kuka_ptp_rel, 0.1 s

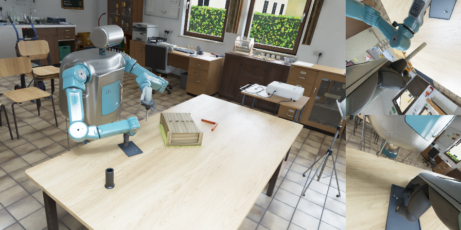R joints 34 33 -47 105 78 -92 -70, 319 -127 20, -9 -6 -99, -54 84 0, 3, tips 18 34 107, 18 60 108, 6 44 74. L joints 72 14 -71 118 24 -63 -45, 495 -106 304, 94 -20 -27, 27 92 28, 0, tips 36 -63 103, 20 -34 72, 6 -35 71. Torso joints 289. Base. Camera 1003 -1303 841, -30 87 -40, 93 36 10

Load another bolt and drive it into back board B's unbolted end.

R: PTP_REL {A1 -0.20, A2 0.10, A3 -0.04, A4 0.10, A5 -0.09, A6 0.15, A7 -0.07}
